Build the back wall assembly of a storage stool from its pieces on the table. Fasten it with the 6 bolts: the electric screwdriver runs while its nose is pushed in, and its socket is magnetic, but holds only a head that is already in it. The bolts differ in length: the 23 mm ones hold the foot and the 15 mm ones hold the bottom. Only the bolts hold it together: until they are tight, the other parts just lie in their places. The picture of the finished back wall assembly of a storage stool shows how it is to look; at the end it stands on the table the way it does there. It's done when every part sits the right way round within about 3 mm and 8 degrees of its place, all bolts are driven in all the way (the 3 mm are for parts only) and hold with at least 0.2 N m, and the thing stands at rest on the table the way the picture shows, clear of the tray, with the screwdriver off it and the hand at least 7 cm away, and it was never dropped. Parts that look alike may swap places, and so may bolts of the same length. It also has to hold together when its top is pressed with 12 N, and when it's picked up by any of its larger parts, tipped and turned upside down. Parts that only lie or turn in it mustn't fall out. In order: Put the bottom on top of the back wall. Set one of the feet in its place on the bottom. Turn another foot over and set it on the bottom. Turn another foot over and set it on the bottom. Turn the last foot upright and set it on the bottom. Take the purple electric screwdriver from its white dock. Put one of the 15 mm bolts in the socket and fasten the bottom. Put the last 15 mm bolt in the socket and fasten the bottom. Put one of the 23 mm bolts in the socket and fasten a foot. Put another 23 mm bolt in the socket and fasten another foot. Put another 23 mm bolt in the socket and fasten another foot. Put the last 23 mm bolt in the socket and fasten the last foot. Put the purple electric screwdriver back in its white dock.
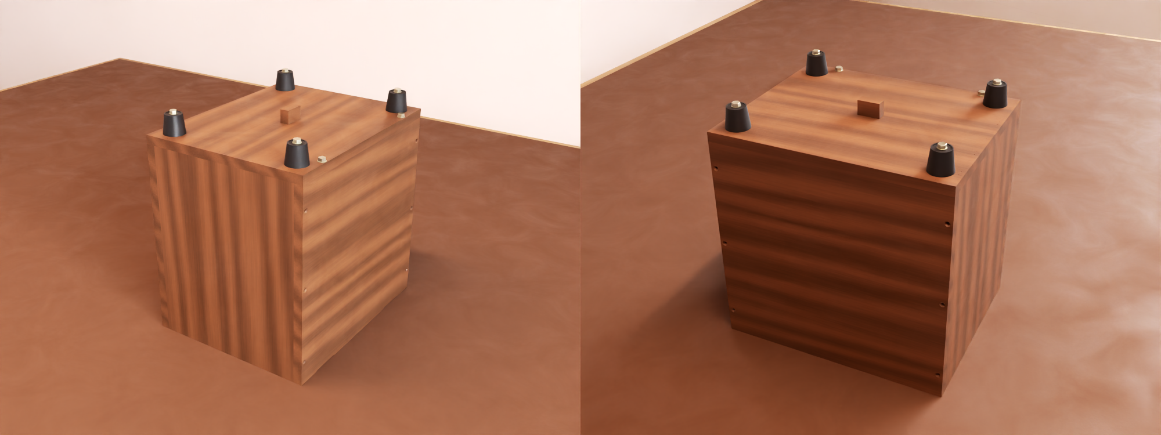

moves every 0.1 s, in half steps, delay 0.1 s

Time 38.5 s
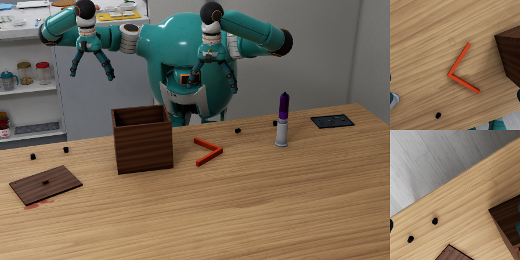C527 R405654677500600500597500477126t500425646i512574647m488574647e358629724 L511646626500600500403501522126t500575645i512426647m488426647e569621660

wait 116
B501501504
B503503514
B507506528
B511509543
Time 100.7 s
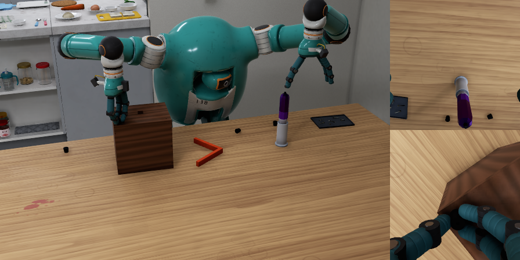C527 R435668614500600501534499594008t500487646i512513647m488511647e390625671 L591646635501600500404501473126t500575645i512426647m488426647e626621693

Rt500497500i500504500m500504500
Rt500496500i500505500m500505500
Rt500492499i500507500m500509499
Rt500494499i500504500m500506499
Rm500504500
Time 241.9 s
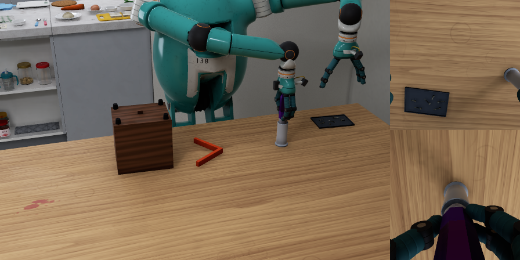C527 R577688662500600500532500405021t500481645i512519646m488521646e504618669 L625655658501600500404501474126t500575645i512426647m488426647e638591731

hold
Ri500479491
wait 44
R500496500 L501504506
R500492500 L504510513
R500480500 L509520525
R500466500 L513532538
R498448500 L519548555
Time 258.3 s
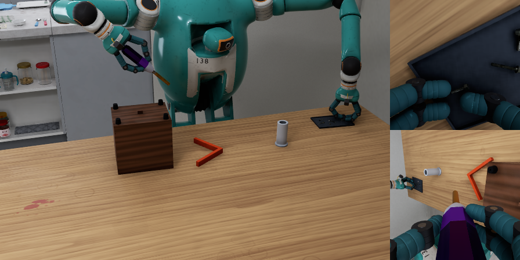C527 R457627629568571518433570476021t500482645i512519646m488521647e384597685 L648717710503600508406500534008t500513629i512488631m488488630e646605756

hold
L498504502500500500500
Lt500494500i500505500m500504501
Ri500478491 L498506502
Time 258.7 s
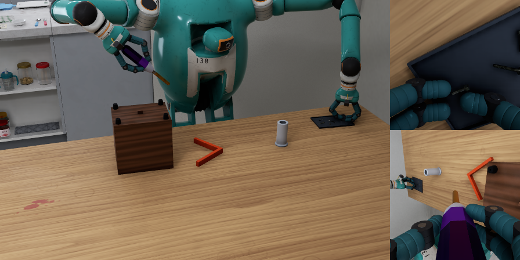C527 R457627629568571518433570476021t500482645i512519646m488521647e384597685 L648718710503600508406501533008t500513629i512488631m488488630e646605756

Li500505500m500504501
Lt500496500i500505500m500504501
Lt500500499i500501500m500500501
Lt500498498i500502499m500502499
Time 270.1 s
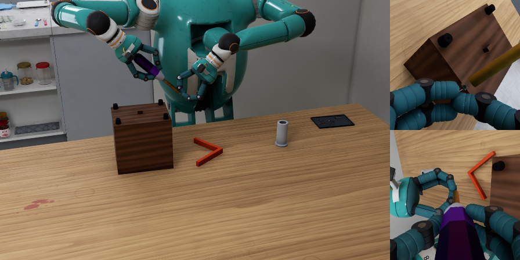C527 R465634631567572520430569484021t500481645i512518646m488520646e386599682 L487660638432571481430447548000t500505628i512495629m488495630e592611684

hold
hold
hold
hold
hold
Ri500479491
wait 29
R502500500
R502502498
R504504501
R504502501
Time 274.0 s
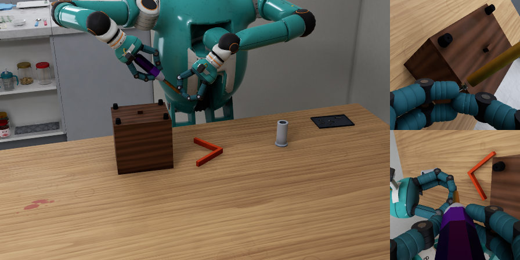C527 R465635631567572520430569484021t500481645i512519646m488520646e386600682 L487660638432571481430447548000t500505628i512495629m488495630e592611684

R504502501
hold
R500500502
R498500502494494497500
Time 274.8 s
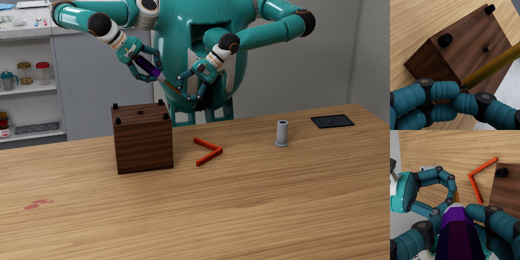C527 R466635631567572519435569469021t500481645i512519646m488520646e386600682 L487660638432571481430447548000t500505628i512495629m488495630e592611684

R500498500512512504500
R500500500523524505500
R500500500527528508500
R500498500527528508500
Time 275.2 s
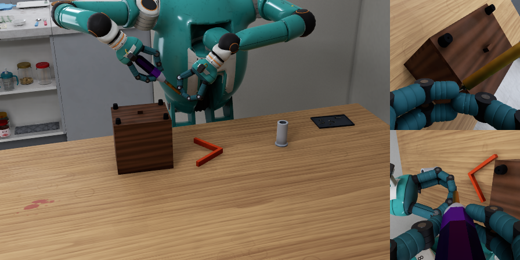C527 R466636631567572520431570482021t500481645i512519646m488520646e386600682 L487660638432571481430447548000t500505628i512495629m488495630e592611684

R500498498525526508500 Lt500498499i500502499m500502499
R500500498520520505500
R502500500512512504500 Lt500497498i500503499
R500498502 Lm500503499
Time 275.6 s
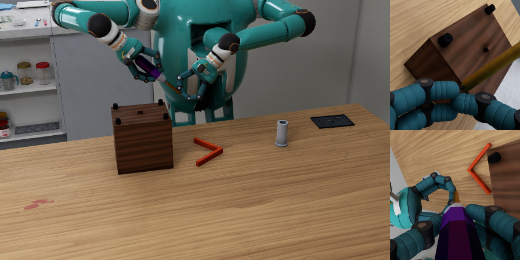C527 R466636631567571520426568506021t500481645i512519646m488520646e386600681 L487660638432571481430447548000t500505628i512495629m488496630e592611684

R498496502496498499500
R498496500 Lt500497498
R498498500498498500500 Li500503499
R500498500
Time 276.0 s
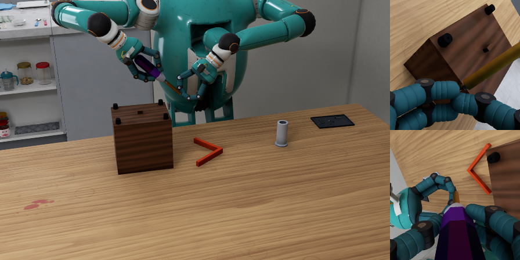C527 R466635631567572520426567505021t500481645i512519646m488520646e386600682 L487660638432571481430447548000t500505628i512496630m488496630e592611684

hold
Lt500496498
hold
hold
hold
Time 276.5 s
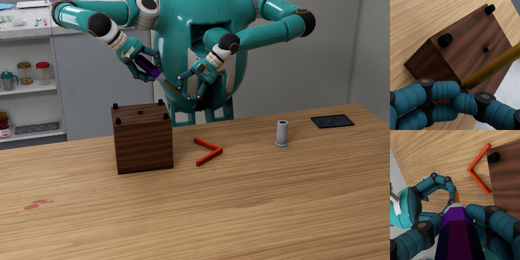C527 R466635631567572520426567505021t500481645i512519646m488520646e386600682 L487660638432571481430447548000t500505629i512496630m488496630e592611684

hold
hold
hold
hold
hold
R498498500
hold
hold
hold
hold
R500498500
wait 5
R498496500
R496494497
R494492497498498500500
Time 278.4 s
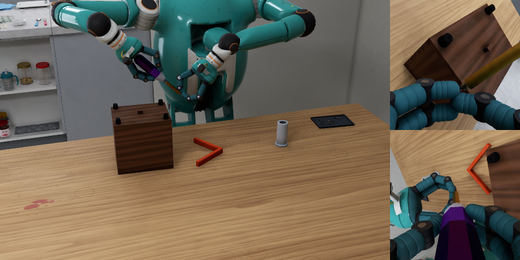C527 R465635631567572520426567505021t500481645i512519646m488520646e386600682 L487660638432571481430447548000t500504629i512496630m488496630e592611684

R496494499
R498496500
R498496500
hold
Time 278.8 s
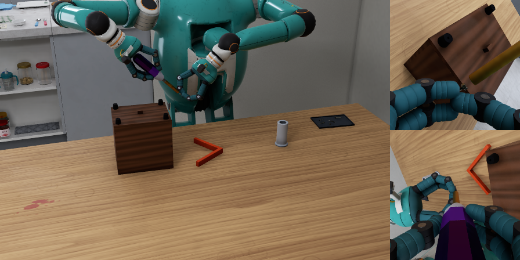C527 R464634631567572520426568504021t500481645i512519646m488520646e386599682 L487660638432571481430447548000t500504629i512496630m488496630e592611684

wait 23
Rt500526488
hold
hold
hold
hold
hold
hold
hold
hold
hold
hold
hold
hold
R500500502498498500500
R501502508490496497500
R501504510484496496500
R501504510486496496500
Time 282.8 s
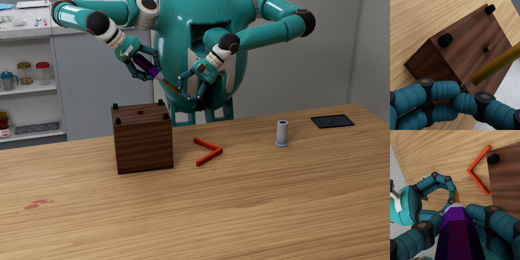C527 R465634631567572519427568500021t500482645i512519646m488520646e385599683 L487660638432571481430447548000t500504629i512496630m488496630e592611684

R501504508490498497500
R501504504
R502500500496498499500
R502500500494494499500
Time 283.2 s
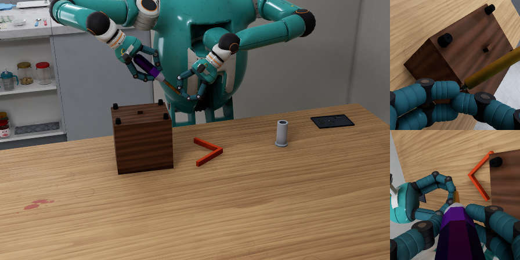C527 R465636633569571514429570494021t500482645i512519646m488520646e383598686 L487660638432571481430447548000t500504629i512496630m488496630e592611684

R502500500492492499500
R502498502490490497500
R499498504
R497500504502502500500 Lt500497498
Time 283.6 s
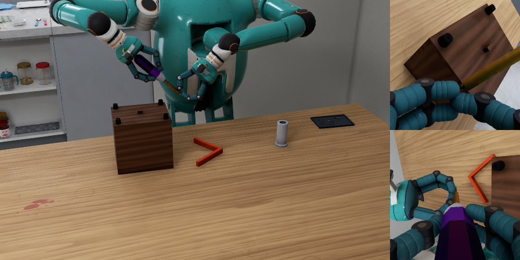C527 R465636633569571514430570486021t500482645i512519646m488520646e383598686 L487660638432571481430447548000t500504629i512496630m488496630e592611684

R496502499510510503500
R496502497516516504500
R499502496518518504500
R503500494518518504500
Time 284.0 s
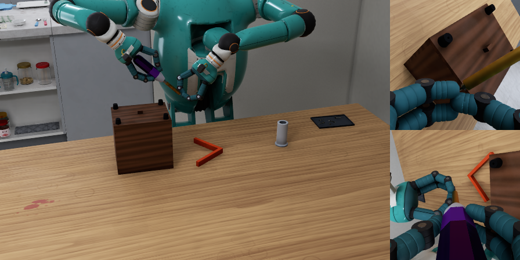C527 R465636633569571514429570494021t500482645i512519646m488520646e383598686 L487660638432571481430447548000t500504629i512496630m488496630e592611684

R505496497518516504500
R504494501516516502500
R501496504516516502500
R499498506516516504500
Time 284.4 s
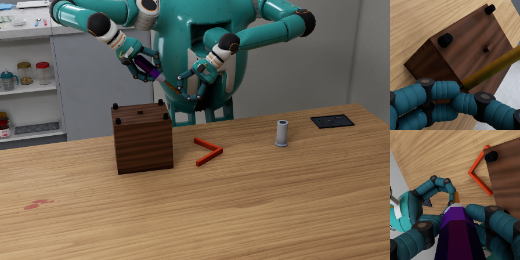C527 R466636632569571515427568512021t500482645i512519646m488520646e384598685 L487660638432571481430447548000t500504629i512496630m488496630e592611684

R497500506512512504500
R496502501500500500500
R496502497488488498500
R499500496478478495500e502496498
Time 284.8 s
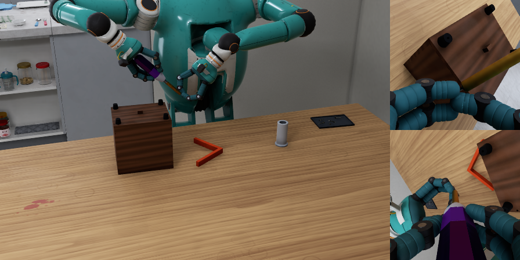C527 R465636633569571515428566520021t500482645i512519646m488520646e383598686 L487660638432571481431447548000t500504629i512496630m488496630e592611684

R500498498475474494500
R502496500474474496500
R502498502476474497500
R500496502475474494500
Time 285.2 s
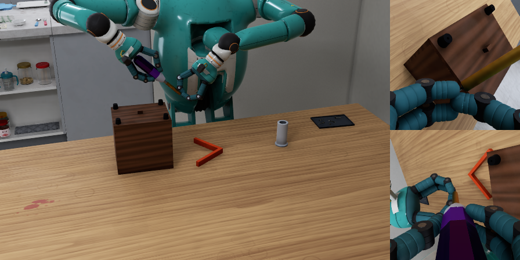C527 R465636633569571515428570498021t500482645i512519646m488520646e383597686 L487660638432571481430447548000t500504629i512496630m488496630e592611685

R499496504475474494500
R500498502474474496500
R500500500476478497500
R500500500484484496500
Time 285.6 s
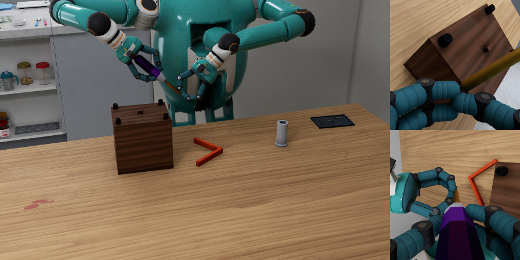C527 R465636633568572514434569470021t500482645i512519646m488520646e383598686 L487660638432571481430447548000t500504629i512496630m488496630e592611685

hold
R498496500500500500500
R498496500504504501500i500479492
hold
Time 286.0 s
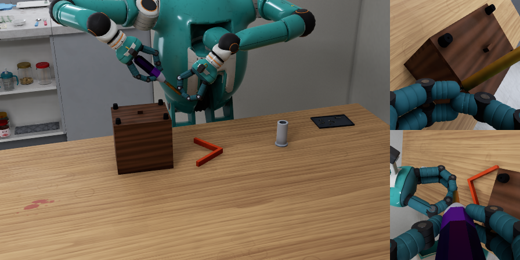C527 R465636633569571514438568461021t500482645i512519646m488520646e383598686 L487660638432571481430447548000t500504629i512496630m488496630e592611685

hold
Rt500526487
hold
hold
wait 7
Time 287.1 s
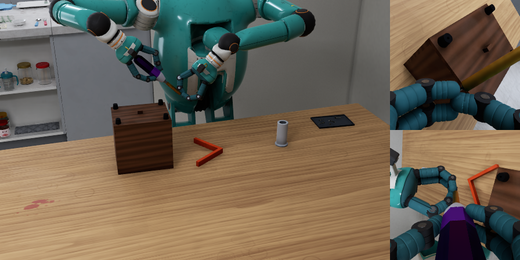C527 R465636633569571514437568463021t500482645i512519646m488520646e383598686 L487660638432571481430447548000t500504629i512496630m488496630e592611685

hold
hold
hold
hold
Ri500479491
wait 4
Lt500499499i500501499m500501499
Rm500476490 Lt500503500i500497500m500497500
Lt500506501i500494501m500494501
Lt500507501i500494501m500494501
hold
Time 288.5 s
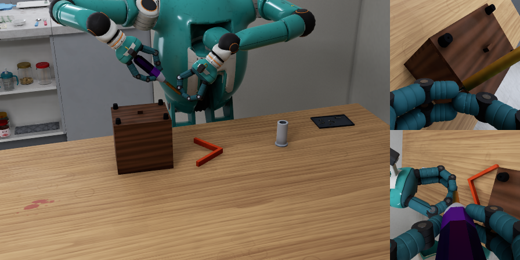C527 R465636633569571514437568463021t500482645i512519646m488520646e383598686 L487660638432571481430447548000t500507629i512494630m488494630e592611685

Lt500502500
hold
Lt500502500i500498500m500498500
Lt500503500i500496500m500496500
Lt500503500
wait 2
L500500502
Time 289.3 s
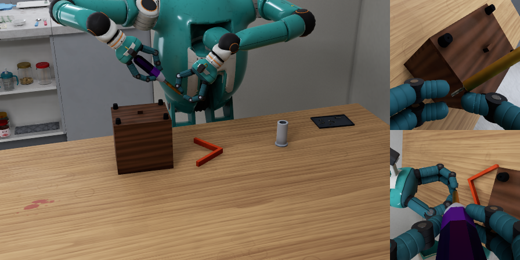C527 R465636633569571514437568463021t500482645i512519646m488520646e383598686 L487660638432571481430447548011t500515630i512486631m488486631e592611685

L502502502
R498498500 L506502503
R496496499 L512502504
R492490501500500502500 L521504507502498500500
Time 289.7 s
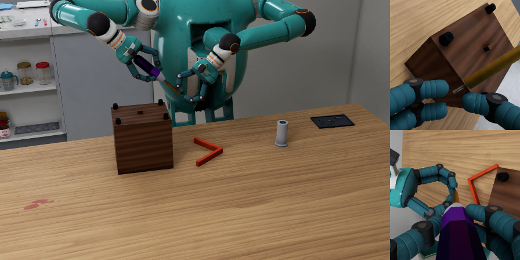C527 R465636633569571514437568463021t500482645i512519646m488520646e383598686 L487660639432571481430447548012t500515630i512486631m488486631e592611685

R486484500499500504500 L529506510504496499500t500498500i500502500m500502500
R475478503496500512500 L542510516509492495500
R461476507495500520500 L556514522513490494500t500499500
R447478519494500531500 L569518530515486492500
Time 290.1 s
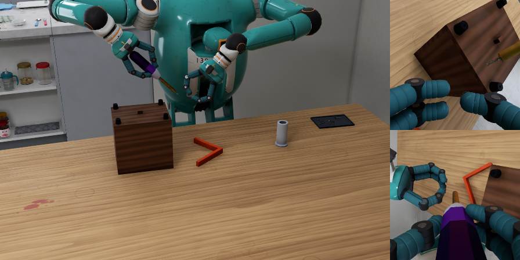C527 R459632634563577513431562462021t500482645i512519646m488520646e382595688 L497662642435574482427446541009t500513630i512488631m488488631e600610688

R437484530492500541500 L580524535519484491500
R430490537491500549500 L587526542520482489500e558482534
R426498540491500553500 L591528545520482489500
R430506539489500553500 L593528545520480489500
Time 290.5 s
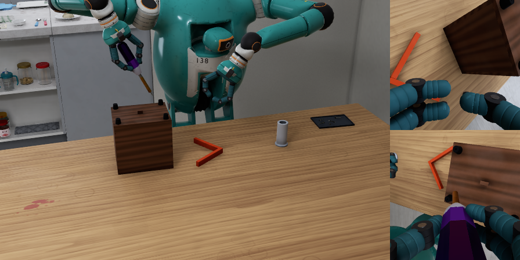C527 R446630640537593508416537459021t500482645i512519646m488520646e381590693 L513667650443580484419447525008t500513629i512488631m488488631e610607694

R440514536489500549500 L593528545520480489500
R460518527493500539500 L595528543518480488500e552484550
R477518517496500530500 L595528541518480488500
R491512509498500518500 L592530539518480488500
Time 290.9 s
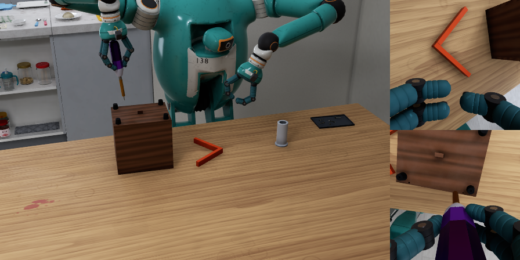C527 R434634647505600501409505458021t500482645i512519646m488520646e379586699 L534674659452587487412452505008t500513629i512488631m488488631e622605704

R497506504499500508500 L592532539518480488500
L591530541516480488500
L591528543514478488500e535484555
L591530545514478486500
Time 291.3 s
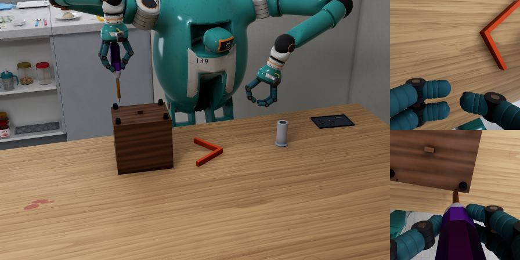C527 R433635647499600500409499458021t500482645i512519646m488520646e380587698 L555680668461592491410460485008t500513629i512488631m488488631e632603716

L591532543514478486500
L591532541514478486500
L589532541512478488500
L588530538512476488500
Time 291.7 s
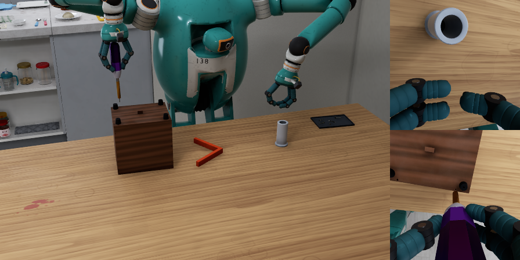C527 R433635647499600501409499458021t500482645i512519646m488520646e380587698 L575687677472596494410472466008t500513629i512488631m488488631e639601729

L589532541512476486500e514490546
L590532539510478485500
L590532539510478485500
L591536541510476485500
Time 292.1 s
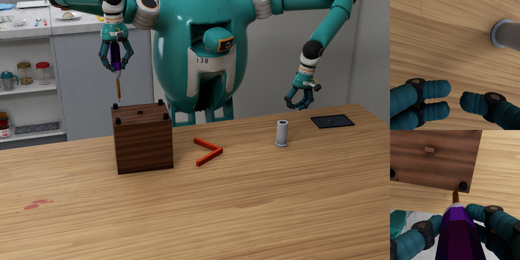C527 R433635647499600500409499458021t500482645i512519646m488520646e380587698 L595694686482598498416484449008t500513629i512488631m488488631e642600740

L592534539508476485500
L587536540508476485500
L583542542506476483500
L576542537506476483500
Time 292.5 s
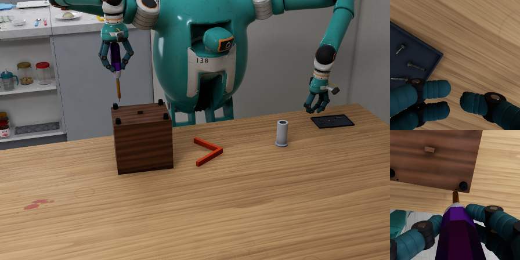C527 R433635647499600501409499458021t500482645i512519646m488520646e380587698 L615703695493600502425496433008t500513629i512488631m488488631e644600748

L568540532506478485500e501504506
L553536524504480486500
L536532515502484488500
L521526509503490492500
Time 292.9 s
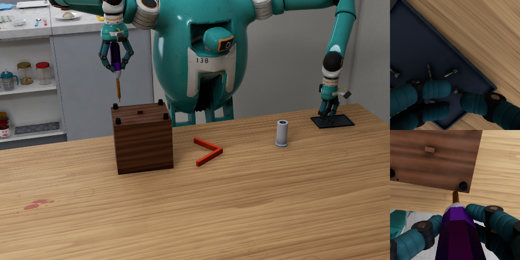C527 R433635647499600500409499458021t500482645i512519646m488520646e380587698 L629711702503600506437506422008t500513629i512488631m488488631e645602751

L510516503501494496500
L502508502
L498504502
L498502500
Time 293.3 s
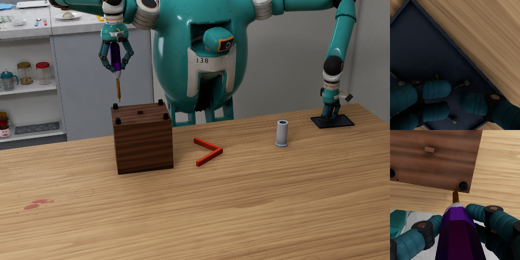C527 R433635647499600501409499458021t500482645i512519646m488520646e380587698 L631714703505600506441508420008t500513629i512488631m488488631e645604750

hold
hold
hold
hold
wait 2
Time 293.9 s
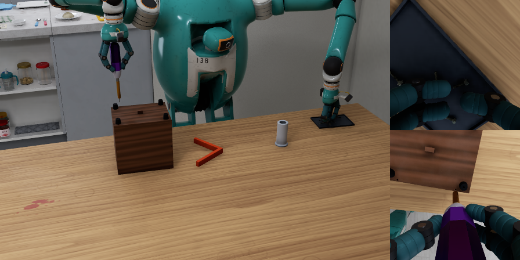C527 R433635647499600501409499458021t500482645i512519646m488520646e380587698 L630714702505600506441508420008t500513629i512488631m488488631e645604750

hold
hold
hold
hold
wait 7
